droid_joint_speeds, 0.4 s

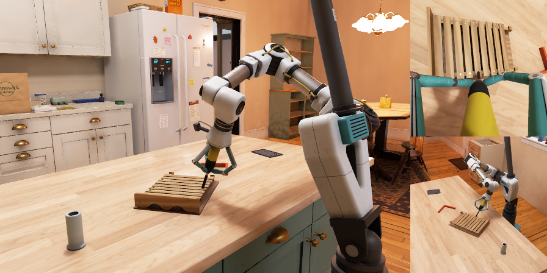R joints 141 6 -105 111 -85 78 15, 491 89 92, 42 -9 -90, -6 -100 6, 20, tips 0 -17 166, 16 8 166, -13 7 166. Torso joints 153. Base. Camera -239 854 446, 68 -70 -20, -72 -69 -1

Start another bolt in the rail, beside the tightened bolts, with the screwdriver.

[0.05, 0.00, 0.03, 0.03, 0.04, 0.02, 0.04, 0.97, 0.000, 0.000, 0.000, 0.000, 0.000, 0.000, 0.000, 0.000, 0.000, 0.002, 0.000, 0.000, 0.000]
